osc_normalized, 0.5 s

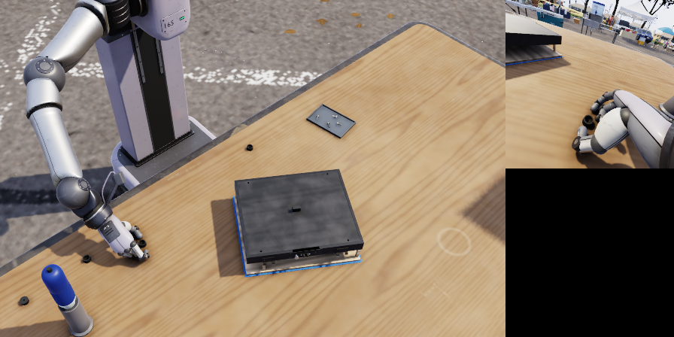R 573 -435 759, 11 52 -85, 96 -27 -4, 20, tips 14 17 91, 14 64 91, 6 36 61, -8 34 54. Base. Camera 1203 -682 1788, -47 43 -77, 66 75 1

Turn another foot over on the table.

[0.003, 0.000, 0.122, 0.000, 0.000, 0.000, 0.50, 0.000, 0.000, 0.000, -0.001, -0.019, 0.003, 0.000, -0.001, 0.007, 0.000, 0.000, 0.000, 0.000, 0.000, 0.000]
